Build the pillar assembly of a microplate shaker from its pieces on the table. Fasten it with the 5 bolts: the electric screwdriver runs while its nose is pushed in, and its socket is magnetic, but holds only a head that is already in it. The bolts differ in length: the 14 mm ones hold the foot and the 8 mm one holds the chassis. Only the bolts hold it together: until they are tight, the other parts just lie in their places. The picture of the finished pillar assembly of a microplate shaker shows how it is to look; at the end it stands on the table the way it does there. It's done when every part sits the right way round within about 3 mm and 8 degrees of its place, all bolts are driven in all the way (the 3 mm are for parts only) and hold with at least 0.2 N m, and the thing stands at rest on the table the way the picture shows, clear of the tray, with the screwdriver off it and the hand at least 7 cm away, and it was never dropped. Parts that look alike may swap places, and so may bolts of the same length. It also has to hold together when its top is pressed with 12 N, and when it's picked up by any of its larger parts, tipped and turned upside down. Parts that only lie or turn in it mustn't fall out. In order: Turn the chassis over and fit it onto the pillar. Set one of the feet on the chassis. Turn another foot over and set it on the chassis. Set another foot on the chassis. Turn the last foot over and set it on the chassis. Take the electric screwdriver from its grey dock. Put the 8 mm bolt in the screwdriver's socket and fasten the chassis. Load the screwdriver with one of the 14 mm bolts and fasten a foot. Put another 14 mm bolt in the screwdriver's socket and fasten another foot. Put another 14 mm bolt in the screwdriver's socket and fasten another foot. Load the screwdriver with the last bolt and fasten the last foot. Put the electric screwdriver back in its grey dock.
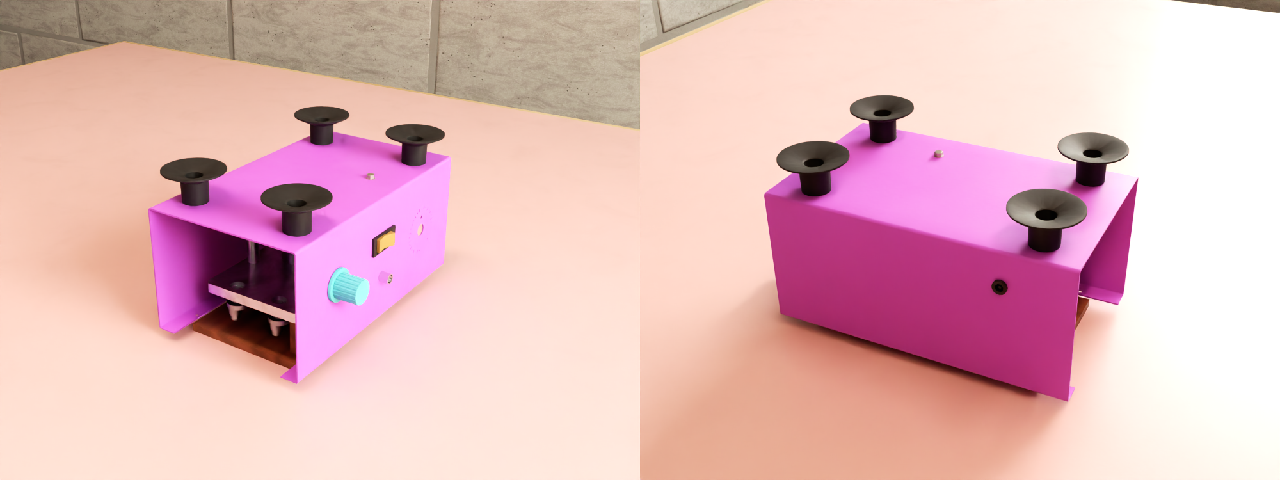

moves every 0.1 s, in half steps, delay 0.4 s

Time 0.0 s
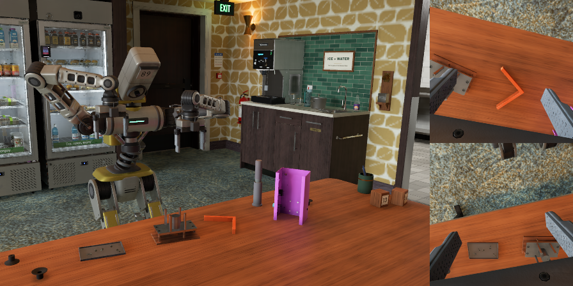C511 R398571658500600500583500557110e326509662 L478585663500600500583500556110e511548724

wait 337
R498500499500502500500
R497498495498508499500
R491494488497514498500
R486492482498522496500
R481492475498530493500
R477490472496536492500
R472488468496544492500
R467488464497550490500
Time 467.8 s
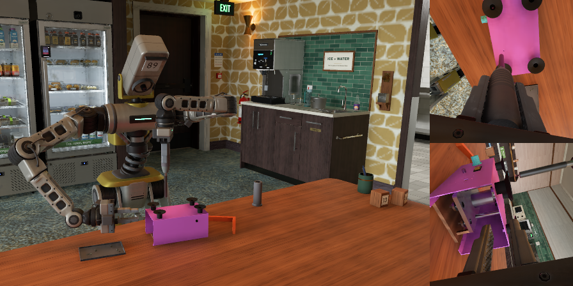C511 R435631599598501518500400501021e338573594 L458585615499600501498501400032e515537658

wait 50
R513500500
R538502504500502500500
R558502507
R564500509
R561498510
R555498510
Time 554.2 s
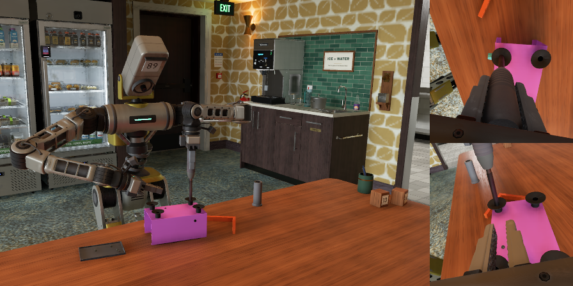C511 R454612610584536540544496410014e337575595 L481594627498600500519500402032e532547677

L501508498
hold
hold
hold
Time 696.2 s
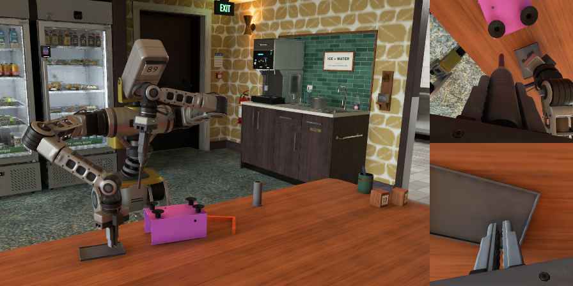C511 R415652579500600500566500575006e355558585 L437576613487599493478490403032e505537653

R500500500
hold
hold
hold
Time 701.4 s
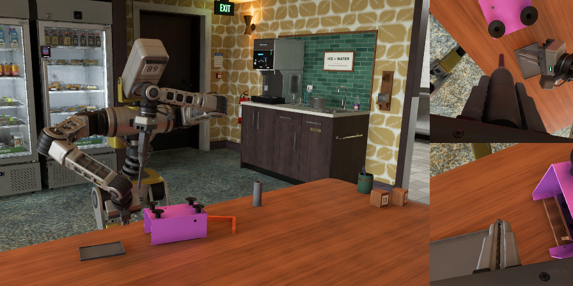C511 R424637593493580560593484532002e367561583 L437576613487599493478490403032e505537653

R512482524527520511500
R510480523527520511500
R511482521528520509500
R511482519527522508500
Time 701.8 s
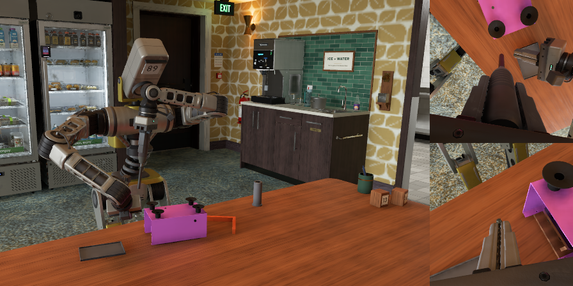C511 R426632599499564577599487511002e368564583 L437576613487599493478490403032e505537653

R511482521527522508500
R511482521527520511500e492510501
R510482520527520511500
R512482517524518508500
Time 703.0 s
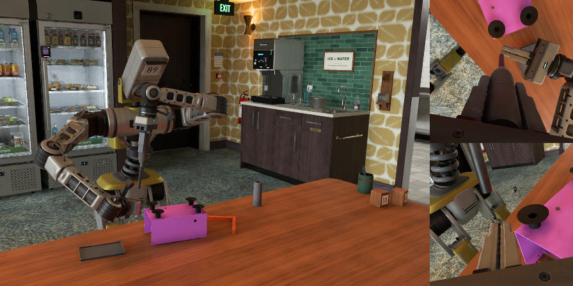C511 R433623609525522594596509473002e363573585 L437576613487599493478490403032e505537653

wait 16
L501508498
L501518496
L501524496
L498524496
L498522499
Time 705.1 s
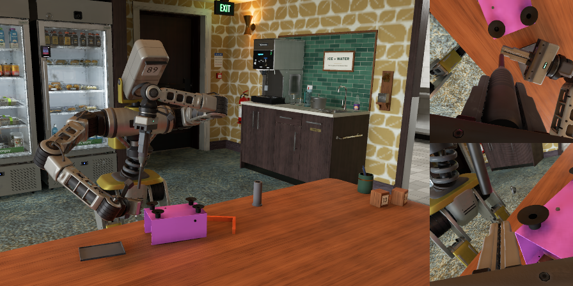C511 R433623610525522594596509472002e363573585 L437576613487599493478490403032e505537653

L498518499
L498512499
L498508499
L500506500
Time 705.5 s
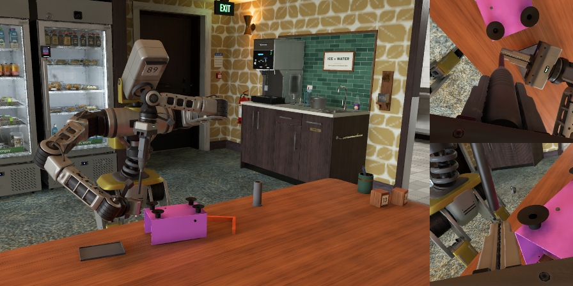C511 R433623610525522594596509472002e363573585 L437581612487599493478490403032e506540652

L503506500
L501504498
R500498500
L498500499
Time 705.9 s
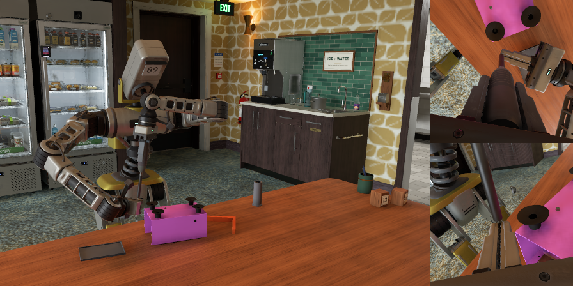C511 R433623610525522594596509472002e363573585 L437584612487599493478490403032e506542652

L497500500
L496500502
L495500503
L499502504
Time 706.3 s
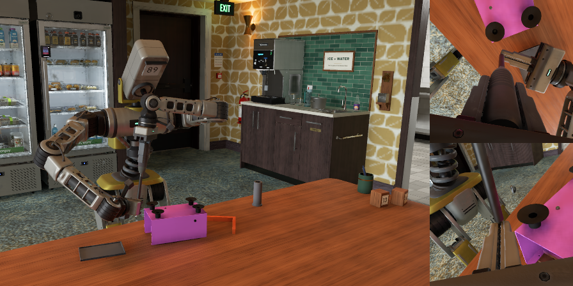C511 R433623610525522594596509472002e363573585 L437585612486599493478490403032e506542652

L502502504
hold
L502502501
L503504500500500500500
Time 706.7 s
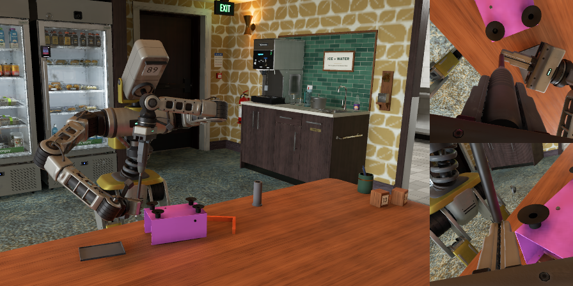C511 R432623610525522594596509472002e363573585 L436585612487599492478490403032e505542652

L502504497
L501504496
L497508498
L497510498
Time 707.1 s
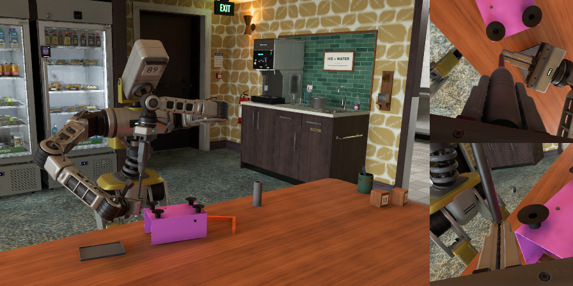C511 R433623610525522594596509472002e363573585 L437585612486599492478489403032e506542652

L498512496
L498512496
hold
hold
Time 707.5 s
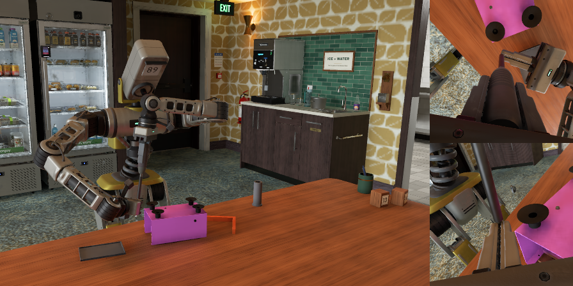C511 R432623610525522594596509472002e363573585 L437585612486599492478490403032e506542652

hold
L500500500
L500494500
L500494500
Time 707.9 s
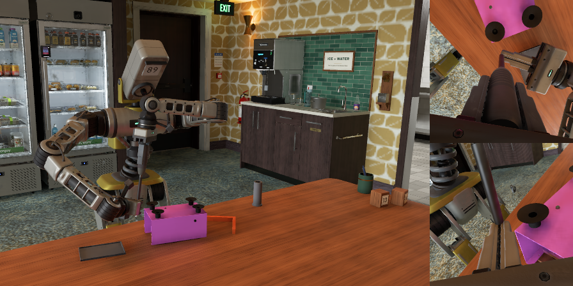C511 R432623610525523594596509472002e363573585 L437586612487599493478490403032e505543652

hold
hold
R500500500
hold
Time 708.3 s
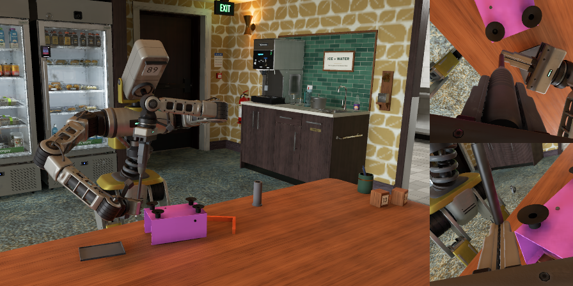C511 R433623610525522594596509472001e363573585 L437585612487599493478490403032e506542652

hold
hold
hold
hold
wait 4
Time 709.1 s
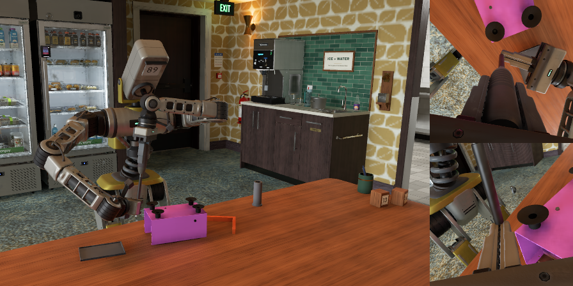C511 R433623610525522594596509472001e363573585 L437585612487599493478490403032e506542652

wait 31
R500500500500500500514
R500500500500500500513
hold
hold
L502490501
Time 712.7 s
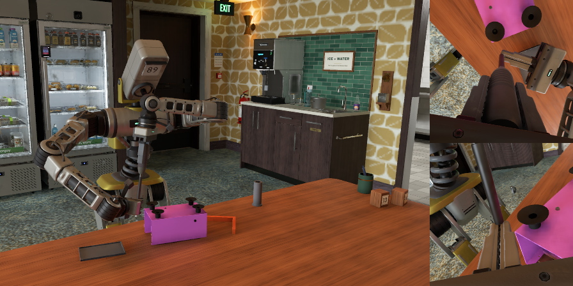C511 R433623610525522594596509472001e363573585 L437585612487599493478490403032e506542652

L504472501
L513462493501496498500
L528472471504484495500
L541488451508476493500
L547498440509472492500
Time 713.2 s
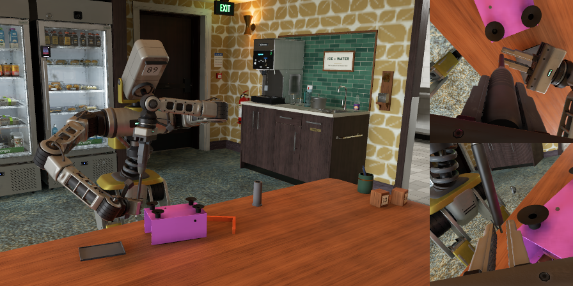C511 R433623610525522594596509472014e363573585 L437585612486599492478489403032e506542652

L544502440507472491500
L539502447506476492500
L532502456505480494500
L522500469504486495500
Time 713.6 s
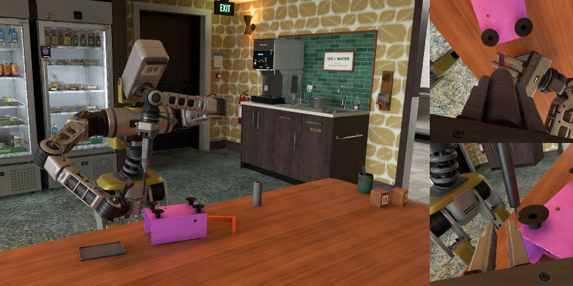C511 R433623610525522594596509472014e363573585 L442580606490599494488493401032e504539652

L514500483501490496500
L506498492
hold
hold
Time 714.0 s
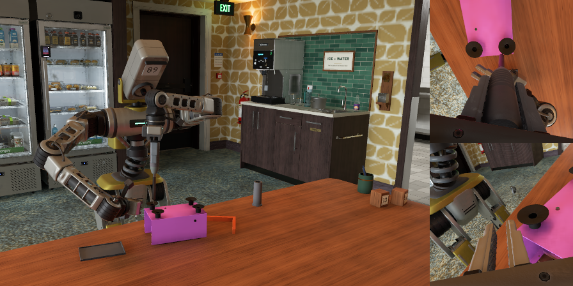C511 R433623610525522594596509472014e363573585 L450580596496600498504499400032e499538649

hold
hold
hold
hold
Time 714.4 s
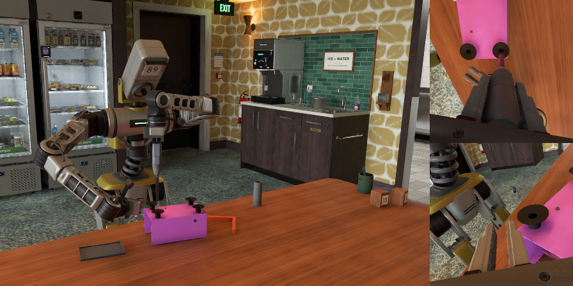C511 R433623610525522594596509472014e363573585 L453581592498600499510499401032e497538649

hold
hold
hold
hold
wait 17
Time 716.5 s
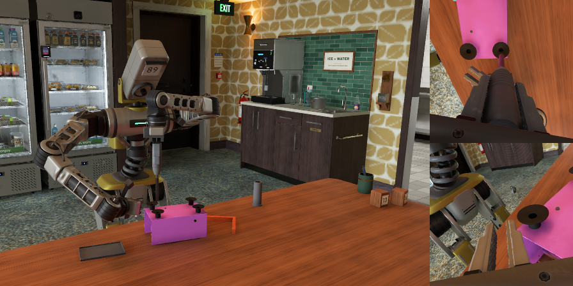C511 R433623610525522594596509472014e363573585 L452581592498600499510499401032e497538649

hold
hold
hold
hold
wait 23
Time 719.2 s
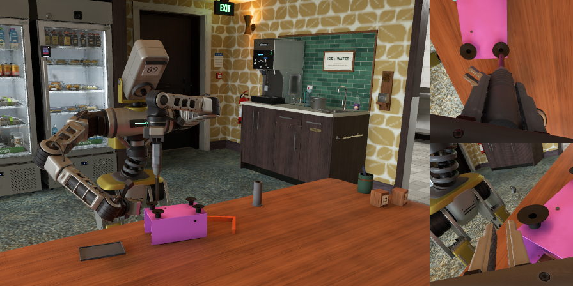C511 R433623610525522594596509472014e363573585 L452581592498600499510499401032e497538649

hold
hold
hold
hold
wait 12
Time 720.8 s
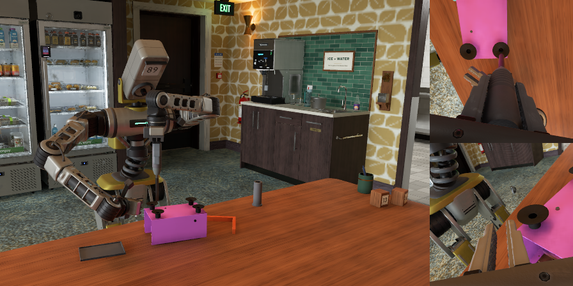C511 R433623610525522594596509472014e363573585 L452581592498600499510499401032e497538649

hold
hold
hold
hold
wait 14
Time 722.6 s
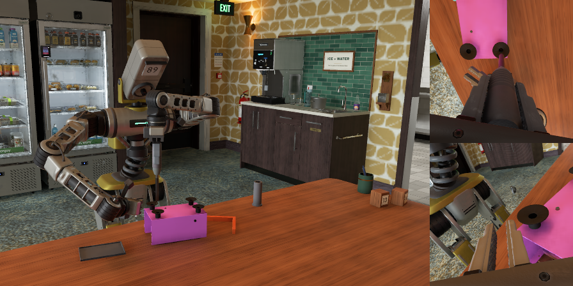C511 R433623610525522594596509472014e363573585 L452581592498600499510499401032e497538649

hold
hold
hold
hold
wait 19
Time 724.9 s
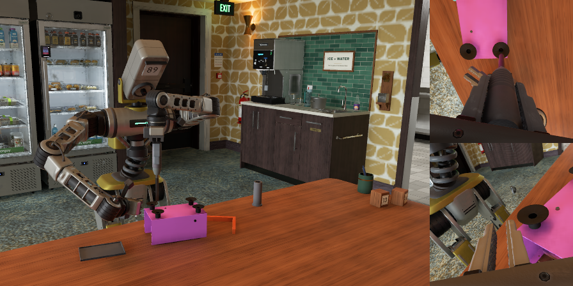C511 R433623610525522594596509472014e363573585 L452581592498600499510499401032e497538649

hold
hold
hold
hold
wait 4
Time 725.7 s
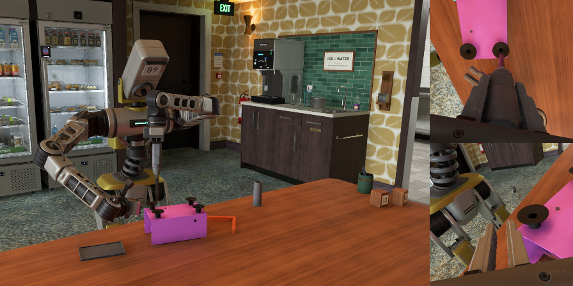C511 R433623610525522594596509472014e363573585 L452581592498600499510499401032e497538649

L500506500
L500518503
L502528504
L503530502
L502526501
L500522500
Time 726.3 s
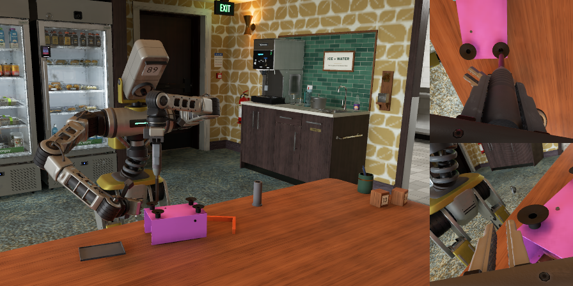C511 R433623610525522594596509472014e363573585 L452581592498600499510499400032e497538649

L500516500
L500512500
L500506500
hold
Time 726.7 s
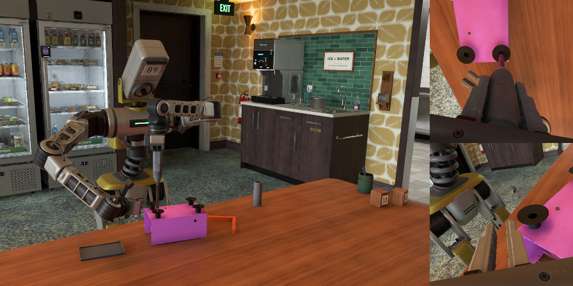C511 R433623610525522594596509472014e363573585 L453588593498600499510499401032e499541649

hold
hold
hold
hold
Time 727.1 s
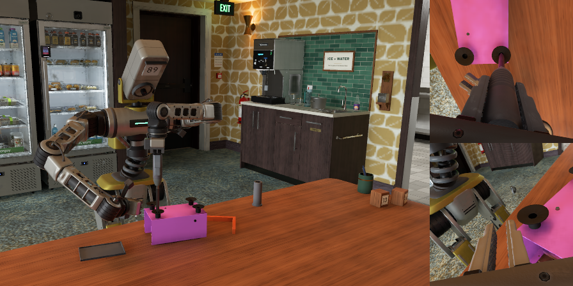C511 R433623610525522594596509472014e363573585 L453590592498600499510499401032e499543648

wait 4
L499502502
L500508503
L502510504
hold
L502508501503500500500
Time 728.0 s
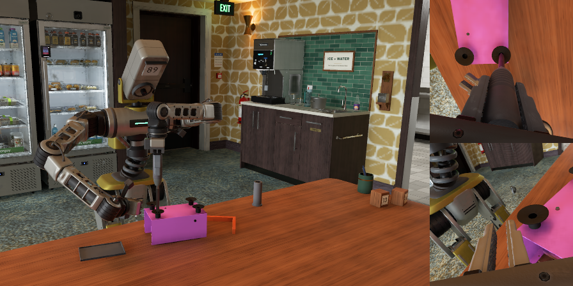C511 R433623610525522594596509472014e363573585 L453590592498600499510499401032e499543648

hold
hold
hold
L502502501
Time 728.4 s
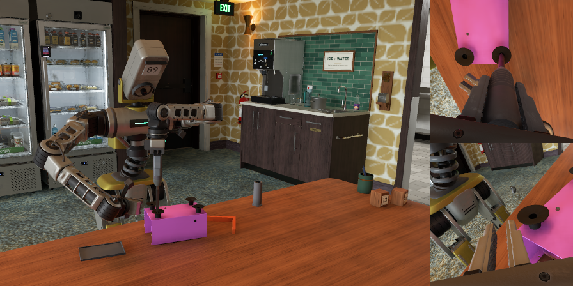C511 R433623610525522594596509472014e363573585 L453591593498600498510498400032e500543649

L500494500
L500494500
L499494502
hold
hold
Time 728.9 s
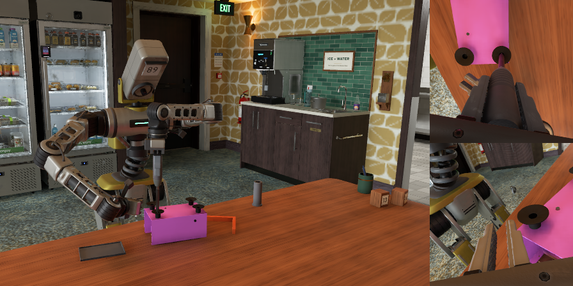C511 R433623610525522594596509472014e363573585 L453591593498600499510499400032e500543649

hold
hold
hold
hold
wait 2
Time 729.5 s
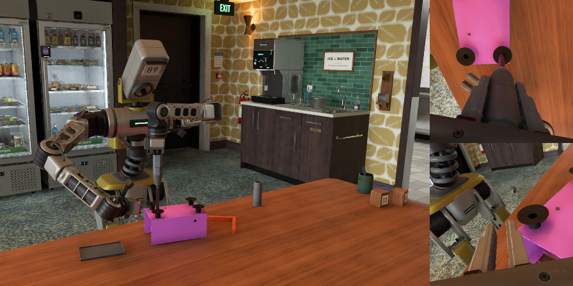C511 R433623610525522594596509472014e363573585 L453590593498600500510500400032e499543648

L501498498
hold
L500498497
hold
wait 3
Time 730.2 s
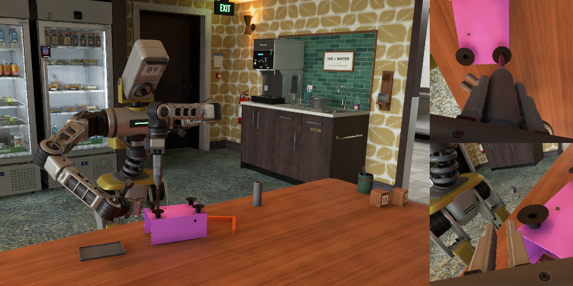C511 R433623610525522594596509472014e363573585 L453590593498600500510500400032e499543648

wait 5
L500502500
L500510500
L500512500
hold
hold
hold
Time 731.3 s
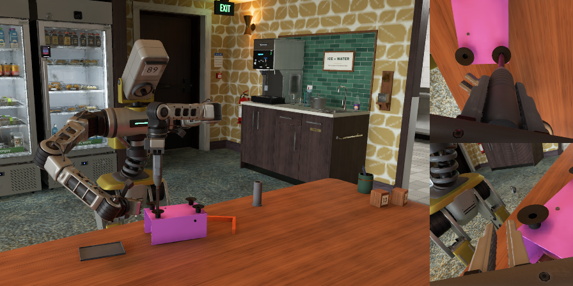C511 R433623610525522594596509472014e363573585 L453591592498600500510500400032e499543648

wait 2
L500502500
L500494500
L502494501
hold
L500496500
hold
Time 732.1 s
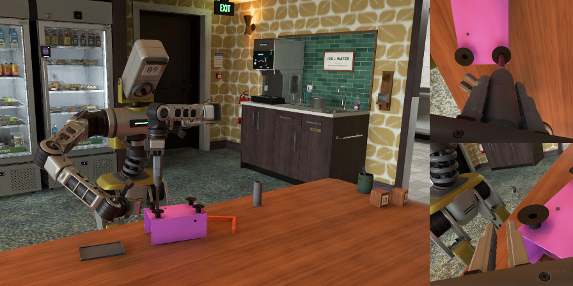C511 R433623610525522594596509472014e363573585 L453591592498600500510500400032e499543648

hold
hold
hold
hold
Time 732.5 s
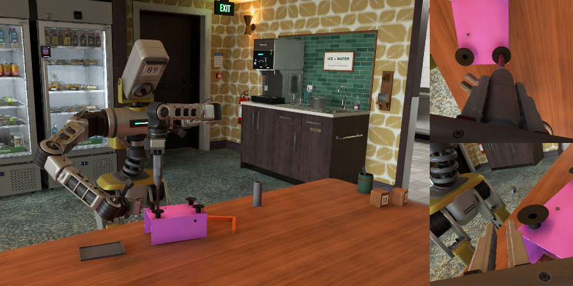C511 R433623610525522594596509472014e363573585 L453591592498600500510500400032e499543648

hold
hold
L500502500
L497508500
L497510500
L497508500
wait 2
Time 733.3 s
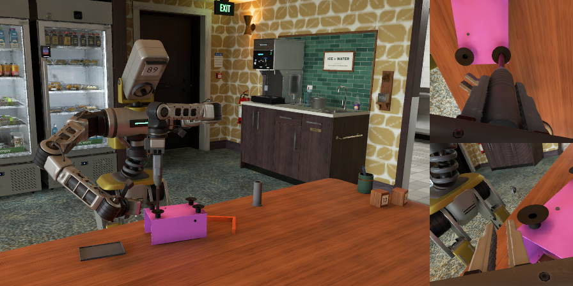C511 R433623610525522594596509472014e363573585 L453591592498600500510500400032e499543648

hold
hold
L500484500
L500452497
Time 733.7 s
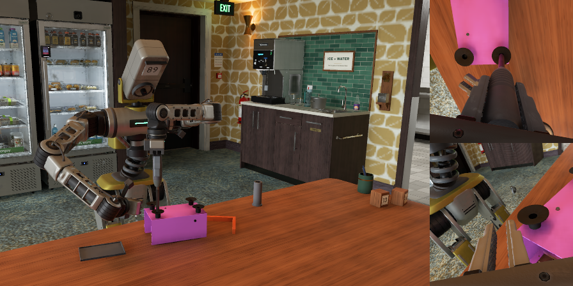C511 R433623610525522594596509472014e363573585 L453591592499600500510500401032e499543648

L500446497
L500468500
hold
hold
hold
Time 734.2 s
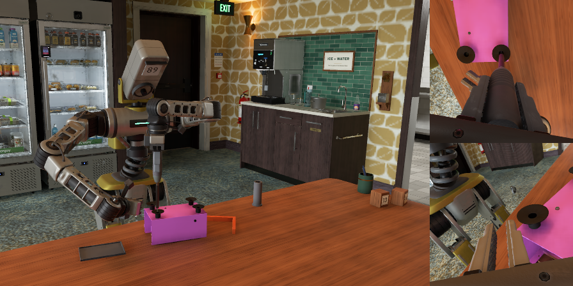C511 R433623610525522594596509472014e363573585 L453585592498600500510500400032e498541648

hold
hold
hold
hold
hold
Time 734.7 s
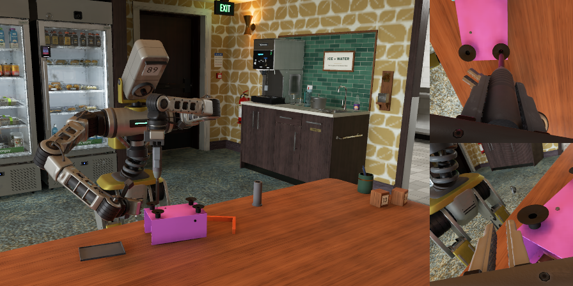C511 R433623610525522594596509472014e363573585 L453583592498600500510500400032e498539648

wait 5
L500504500
L502516501
L500524503
L499524502
L499520502
L502516501
L502510501
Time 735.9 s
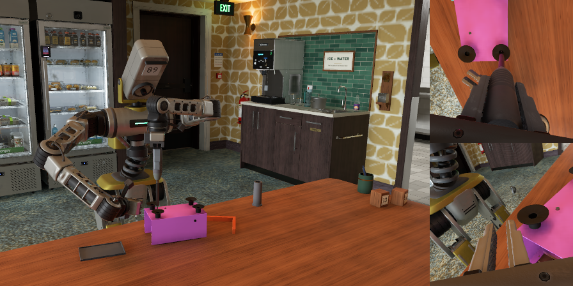C511 R433623610525522594596509472014e363573585 L453586592498600500510500400032e498540648

hold
hold
hold
hold
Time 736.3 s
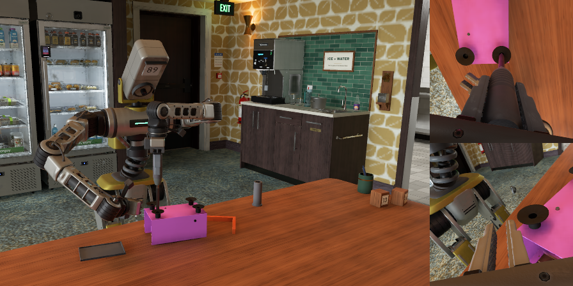C511 R433623610525522594596509472014e363573585 L453590592498600500510500400032e499543648

hold
hold
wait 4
L498504499
L498510496
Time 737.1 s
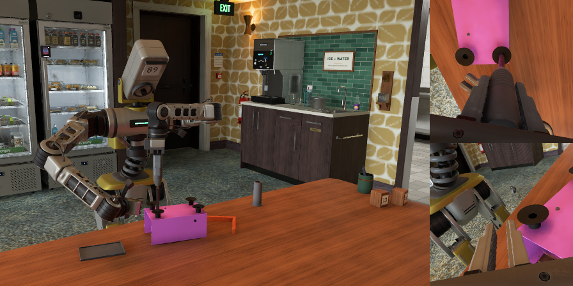C511 R433623610525522594596509472014e363573585 L453591593498600500510500400032e499543648

hold
hold
hold
hold
hold
